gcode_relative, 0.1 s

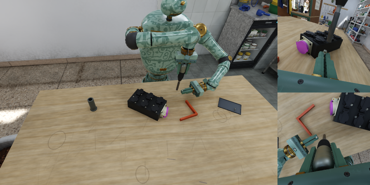R 482 7 280, 7 -1 -100, -16 -99 0, 34. L 482 56 105, 10 -99 -12, -99 -11 1, 3. Base. Camera 1116 -328 797, -69 8 -72, 12 99 1

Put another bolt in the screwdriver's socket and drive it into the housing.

T1 G91 G1 X0.0 Y0.0 Z0.0 A0.0 B0.0 C0.0 S24.4
T2 G91 G1 X0.3 Y-9.7 Z0.3 A-0.3 B-0.2 C-0.3 S4.3
